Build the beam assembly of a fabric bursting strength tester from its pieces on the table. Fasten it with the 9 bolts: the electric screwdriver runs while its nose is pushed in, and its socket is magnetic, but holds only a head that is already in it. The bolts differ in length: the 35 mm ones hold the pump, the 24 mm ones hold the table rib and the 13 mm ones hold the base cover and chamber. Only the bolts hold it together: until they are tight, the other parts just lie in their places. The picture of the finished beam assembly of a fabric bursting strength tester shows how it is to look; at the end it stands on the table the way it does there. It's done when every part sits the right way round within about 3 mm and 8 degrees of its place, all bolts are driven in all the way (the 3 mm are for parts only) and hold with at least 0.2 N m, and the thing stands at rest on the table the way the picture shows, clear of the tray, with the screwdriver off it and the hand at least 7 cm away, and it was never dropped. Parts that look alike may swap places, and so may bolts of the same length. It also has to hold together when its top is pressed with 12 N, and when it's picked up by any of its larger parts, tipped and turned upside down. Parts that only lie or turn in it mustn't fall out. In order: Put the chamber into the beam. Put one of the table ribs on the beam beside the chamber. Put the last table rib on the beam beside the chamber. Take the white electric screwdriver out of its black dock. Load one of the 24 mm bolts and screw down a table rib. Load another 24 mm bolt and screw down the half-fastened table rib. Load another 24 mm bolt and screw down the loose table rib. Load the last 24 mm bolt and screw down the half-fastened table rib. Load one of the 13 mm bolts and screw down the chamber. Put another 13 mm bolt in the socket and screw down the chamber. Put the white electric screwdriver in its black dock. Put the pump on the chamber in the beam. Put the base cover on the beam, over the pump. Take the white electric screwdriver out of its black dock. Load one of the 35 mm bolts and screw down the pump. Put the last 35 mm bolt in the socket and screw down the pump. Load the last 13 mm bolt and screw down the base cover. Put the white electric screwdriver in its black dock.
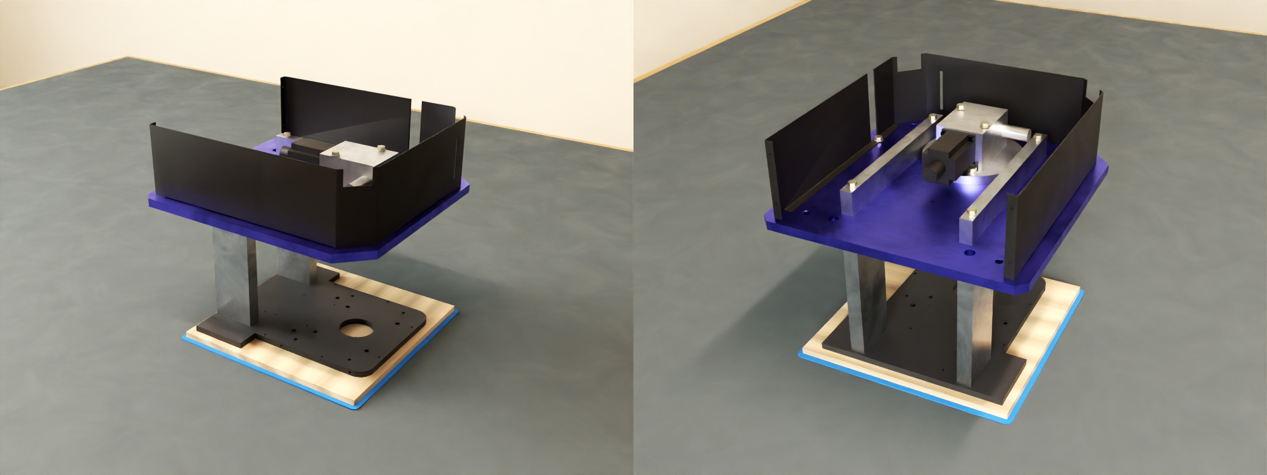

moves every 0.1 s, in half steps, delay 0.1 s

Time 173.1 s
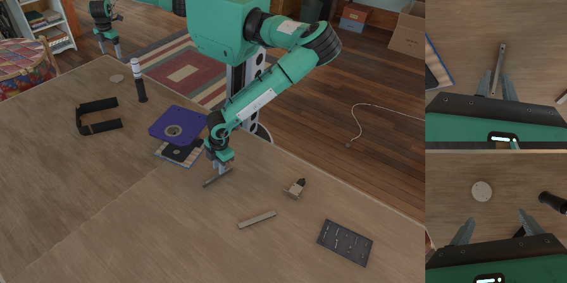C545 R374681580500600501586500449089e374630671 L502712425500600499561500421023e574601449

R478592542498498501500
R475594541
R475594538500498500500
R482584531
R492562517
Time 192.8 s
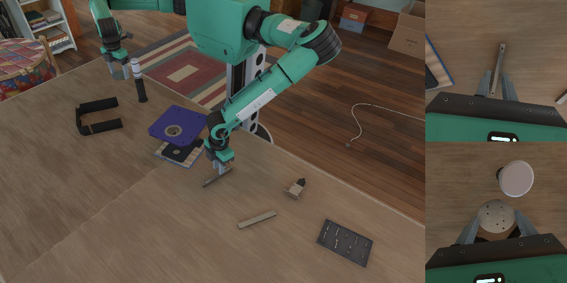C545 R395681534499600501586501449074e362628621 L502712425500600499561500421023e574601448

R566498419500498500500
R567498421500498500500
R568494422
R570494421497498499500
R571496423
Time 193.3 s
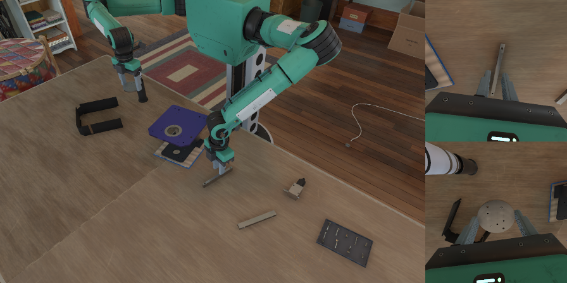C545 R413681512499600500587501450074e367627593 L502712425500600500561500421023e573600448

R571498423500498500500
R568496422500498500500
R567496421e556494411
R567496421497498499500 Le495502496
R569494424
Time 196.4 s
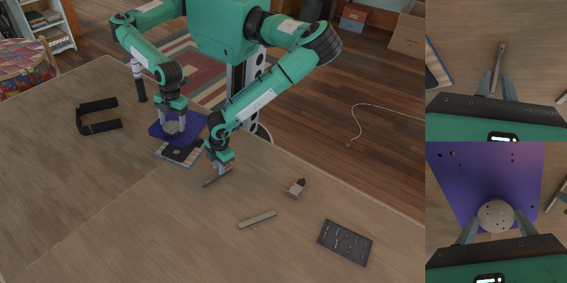C545 R459686456494599490589500455074e410628538 L502712425500600500561500421023e573600448

R499506503
hold
R502500506
R501498509
R500500507502500499500
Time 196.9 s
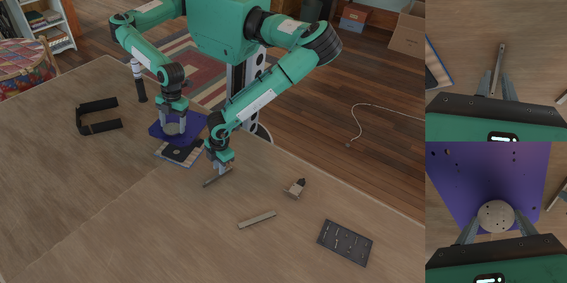C545 R459688456493599487589501455074e409628539 L502712425500600500561500421023e573600448

R499500506508500494500
R499502506514500493500
R501502504519500492500
R501504504515500494500
R501504504509500496500
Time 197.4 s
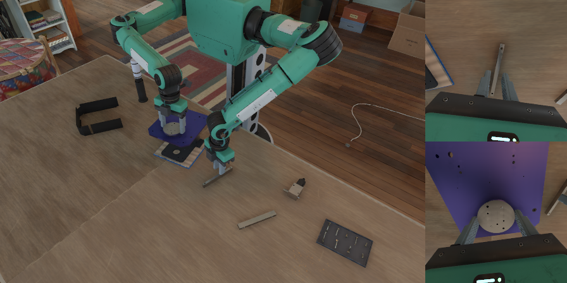C545 R460689456497600495589500455074e411630538 L502712425500600500561500421023e573600448

R501504504
R498502504
R498502504
R501502504498500501500
hold
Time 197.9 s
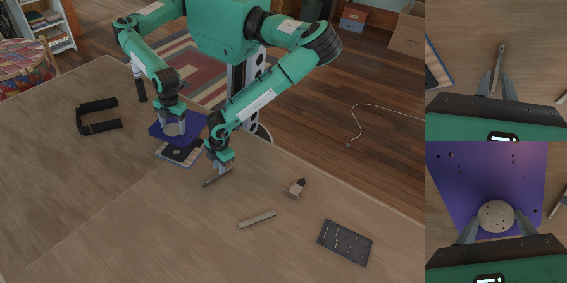C545 R459690456499600499589500455074e412631537 L502712425500600500561500421023e573600448

hold
R499502506
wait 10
R499502506502500499514
R499502506500500500509
R499500506
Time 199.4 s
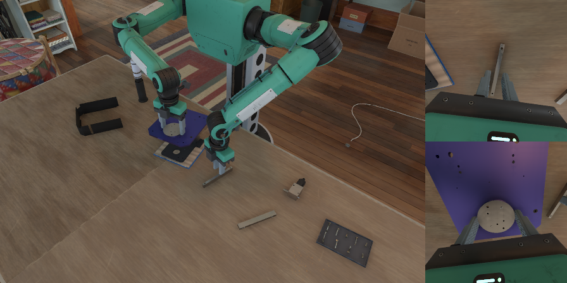C545 R459690456499600499589500455077e412631537 L502712425500600500561500421023e573600448

R498496504500500500500
hold
R501484502
R499468503500500500510
R499458503
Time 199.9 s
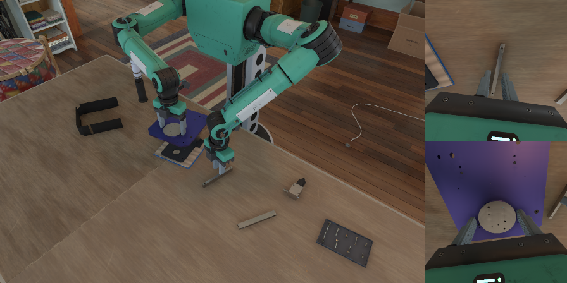C545 R459689456499600499589500455083e412630537 L502712425500600500561500421023e573600448

R501458504
R501470504
hold
R499496503
hold
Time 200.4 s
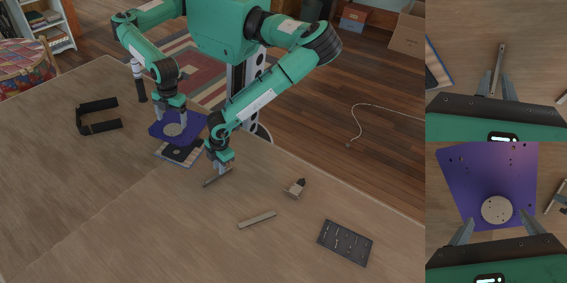C545 R459681457499600499589500454093e412626537 L502712425500600500561500421023e573600448

hold
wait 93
L501498504498500501500
L503496505494500509500
L506496506488500515500
L508498504483500521500
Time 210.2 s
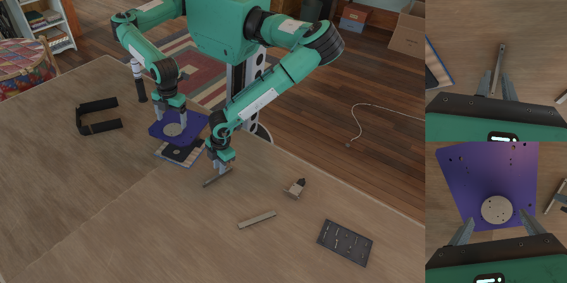C545 R459682456499600499589500454093e412626537 L503712425496600497561500421023e575600449

L508498504482500524500
L506498506485500520500
L502498506490500514500
L499498506495500506500
hold
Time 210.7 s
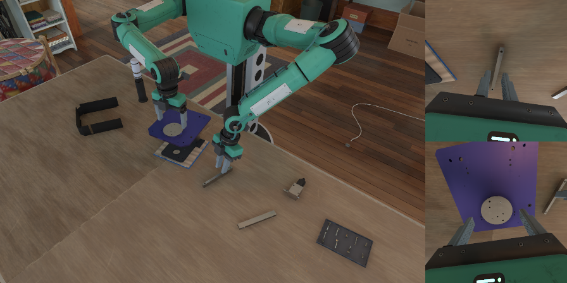C545 R459681456499600499589501454093e412626537 L504712426479597485561500421023e586601451

hold
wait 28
L501498502
L500506500
L500518500
L497528499
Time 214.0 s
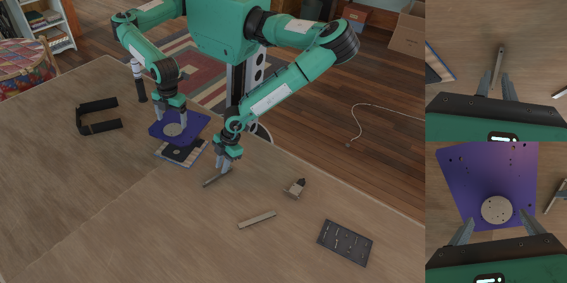C545 R459681456499600499589501454093e412626537 L504713426480597484561500421023e586601451

L496530498
L496524498
L496518501
L497510502
hold
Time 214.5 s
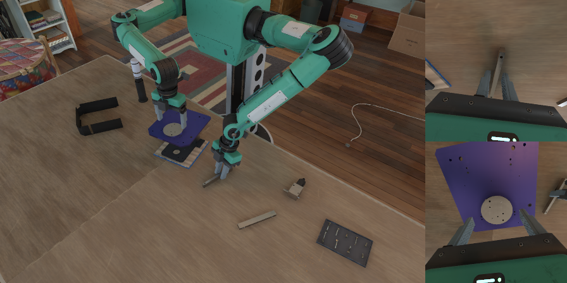C545 R459681456499600499589501454093e412626537 L503720425480597484561500421023e582604449

hold
L501496502500500500477
hold
hold
hold
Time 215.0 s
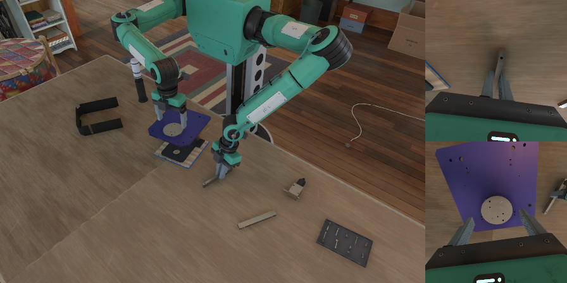C545 R459681456499600499589501454093e412626537 L503720425480597484561500421008e582604449

hold
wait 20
R491498516 L499482503
R480496531 L498462504
R462492550 L493434512500498500500
R446488566 L487416521500494500500
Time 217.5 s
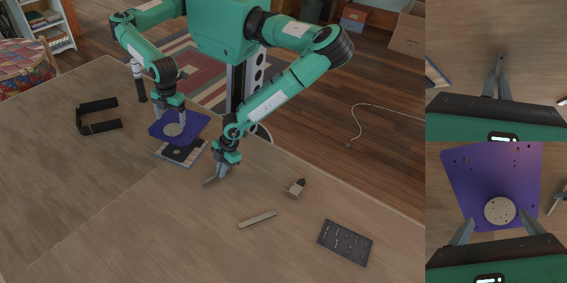C545 R458681459499600499589501455093e408626539 L503717425480597485561500421008e583603450

R438486576 L479406529500492500500
R438484580 L471404532499490498500
R439482580 L471404532499488498500
R438480583 L472404534500488500500
R438478583 L470414542500488500500
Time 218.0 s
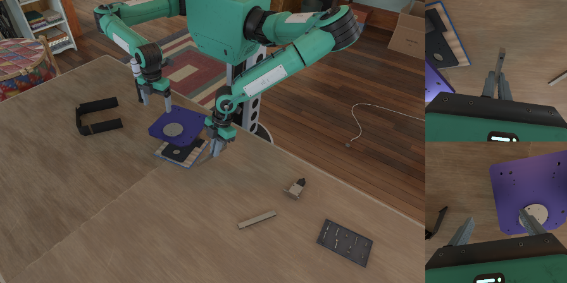C545 R442678478499600498589500455093e389624555 L497694431481597483567499426008e586591455

R437478586 L465426552500484500500
R437480586 L457450565500480500500
R438480583 L448474576500476500500e433466504
R438482580 L442490583500474500500e428496486
R438484580 L440496582500474500500e425512478
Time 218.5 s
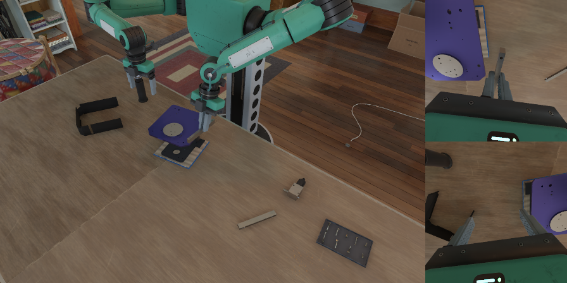C545 R426673499499600498589500454093e374623577 L487678446485597480578500438008e577579459

R442484575 L447502568500478500500e429514481
R446484570 L459510554500484500500e440518483
R456486556 L476518533501490502500
R470492542 L491526516
R486496522 L499520506
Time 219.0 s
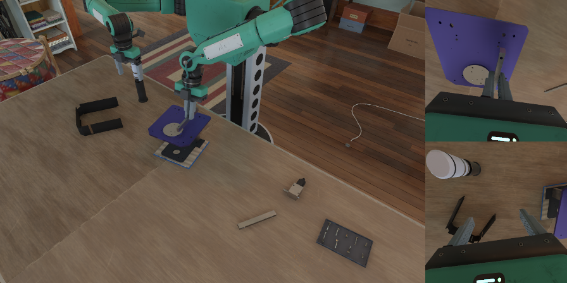C545 R411669518499600498589500455093e365622599 L475680462489597477588499453008e561582455

R497498509 L501508502
hold
hold
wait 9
L503500501
L506506498498498501500
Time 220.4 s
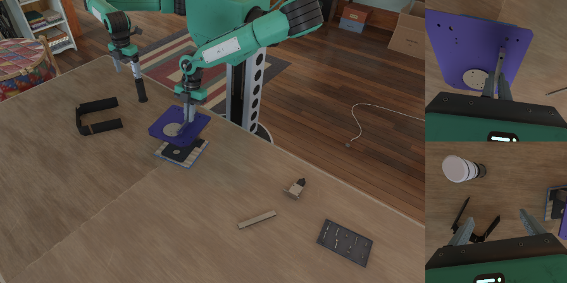C545 R409669521499600499589500454093e365622602 L474683462488597478588500453008e559583454

L509514499
L506514501
L502512503
L499508503
L499508503
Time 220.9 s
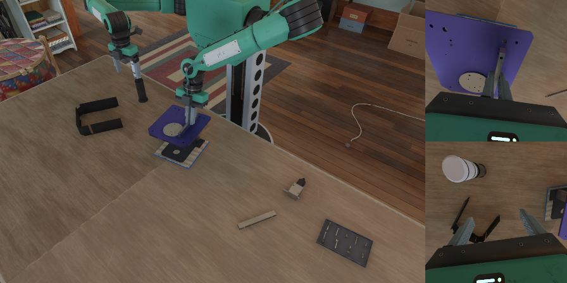C545 R409669521499600499589500454093e365622602 L475687462488597477589500454008e559584454

L499504503
L498502504
L498502504
L497502502e498512494
L500500500
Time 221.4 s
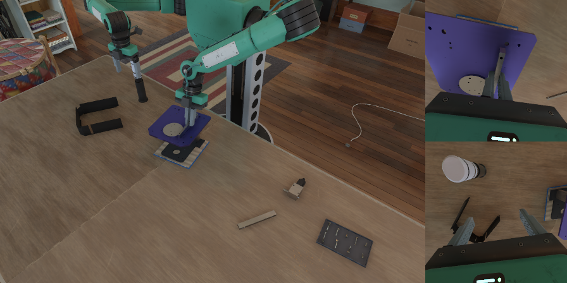C545 R409669521499600499589500454093e365622602 L475689462488597477589500454008e557585453

L502500499
hold
L504500499
L504500502
L505500504
L503500505
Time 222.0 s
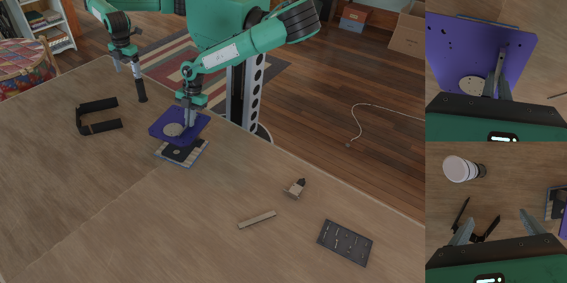C545 R409669521499600499589500454093e365622602 L475689462488597477588500453008e558587453

L501500504
hold
R501498502 L501500502
hold
L503500501
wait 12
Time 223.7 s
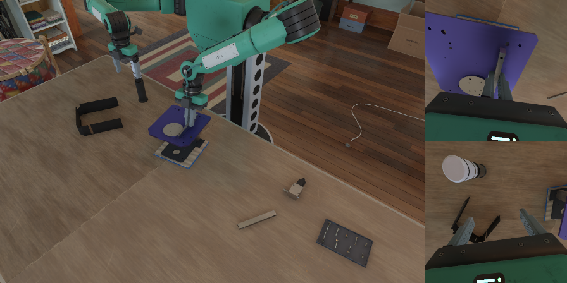C545 R409669521499600499589500454093e365622602 L475689462488597477589500453008e557586453

L503500501500500500514
L503500501500500500509
L501496502
hold
hold
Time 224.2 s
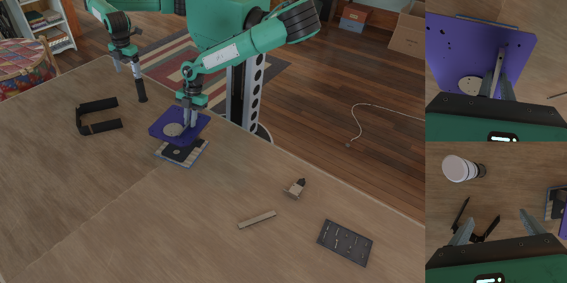C545 R409669520499600499589500454093e365622602 L475689462488597477589500453017e558586453

L502488503
L503476505500500500506
L504464509
L506458513500500500504
L505460511
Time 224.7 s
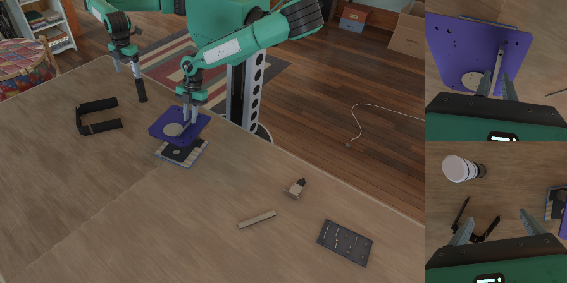C545 R409669520499600499589500454093e365622602 L475684463488597477589500453027e559584454

L506470508
L503482505
hold
hold
hold
hold
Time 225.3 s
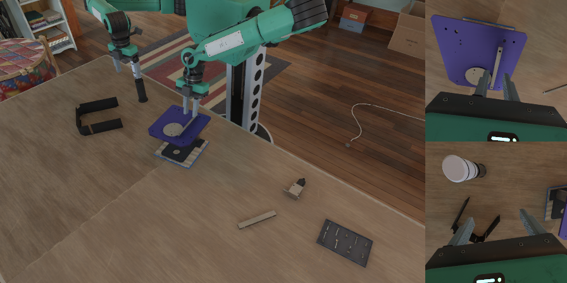C545 R409669520499600499589500454093e365622602 L476678464488597477588500453027e562581456

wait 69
L503500498
L515504487500504500500
L530512473500508500500
L546522450500512500500
L558528432500516500505
L563530426500518500500e585552490
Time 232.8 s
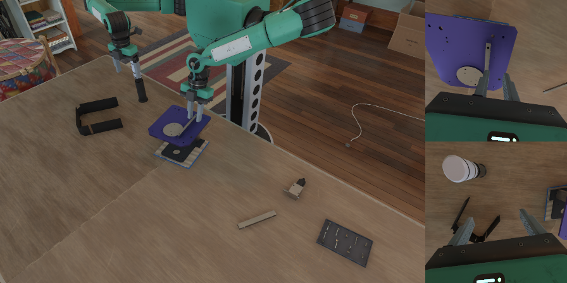C545 R409669521499600499589500454093e365622602 L481681458487597478586500449027e570585455

L563528426500518500500
L562524427500518500497
L560522428499520498500
L564522430499520498500
L567524431499518498500
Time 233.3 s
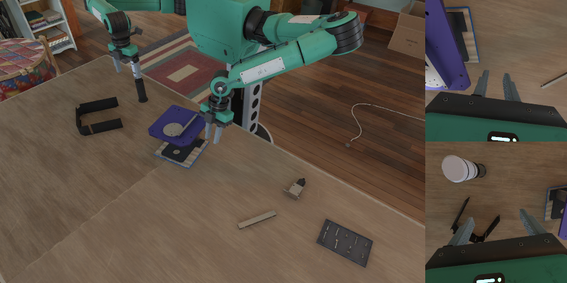C545 R409669520499600499589500454093e365622602 L497689438483597481576500435029e592597455

L568526430500518500500e558552511
L565528429500520500500
L568526425500520500505
L568522422497518499500
L570522421497518499500
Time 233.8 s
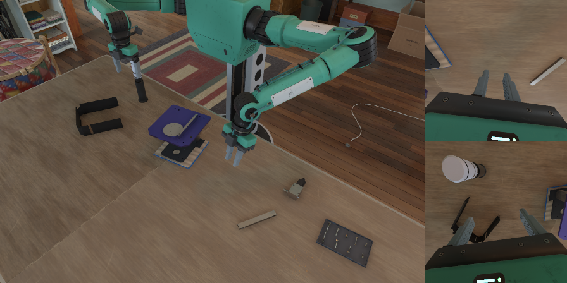C545 R409669520499600499589500454093e365622602 L515696419480597485563501422032e607610459

L570526421497520499497
L569530427498520501500e511528502
L568532432498518501500
L566532433497518499500e489504491
L559528431497518499500
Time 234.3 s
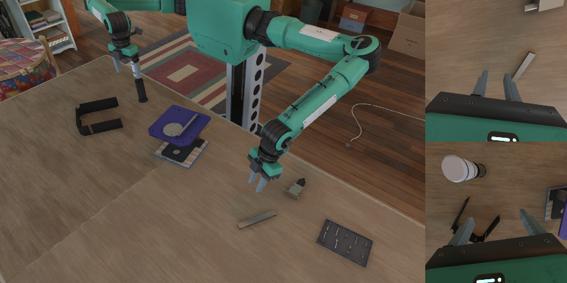C545 R409669520499600499589500454093e365622602 L533704398477597488549500413031e613618461

L544526441497516499500e464490479
L530530455500512500500
L513528472e458490478
L499526488
L496514498497500499500e474490486
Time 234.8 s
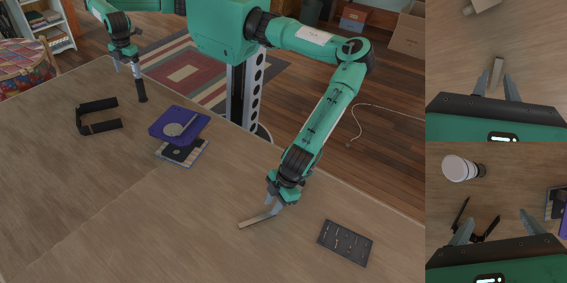C545 R409669520499600499589500454093e365622602 L544713384476597491538500407031e606616456

hold
hold
hold
hold
hold
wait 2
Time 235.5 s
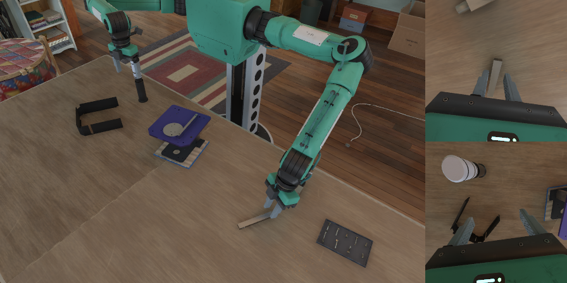C545 R409669520499600499589500454093e364622602 L543715383476597490538499407031e603615455

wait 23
L499500503
L496510501
L492522498e470502484
L490526500
L493522500e470500484
L497510499500500500500
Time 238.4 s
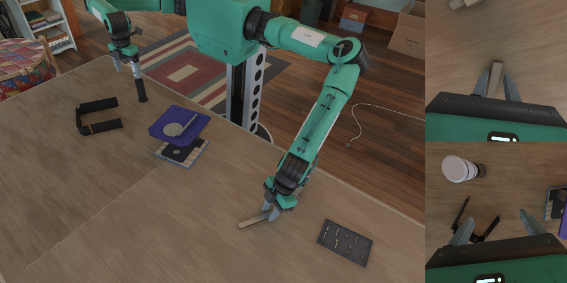C545 R409669520499600499589500454093e365622602 L542720383476597490538500407031e600616453

hold
hold
L501496504500500500469
hold
hold
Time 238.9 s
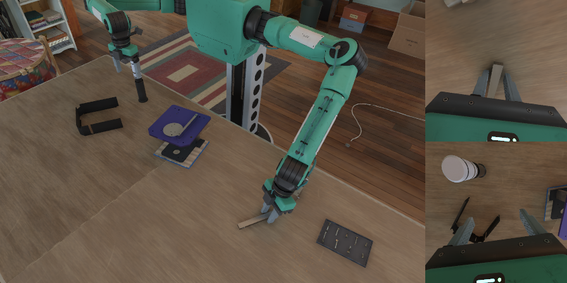C545 R409669520499600499589500454093e364622602 L542721382476597490538500407021e598615452

hold
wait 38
R506498501497500499495 L498488504
R521494495493504497500 L497468507
R540490487488510493488 L492448520502500503500
R560486478483516490500 L483436546508500504500
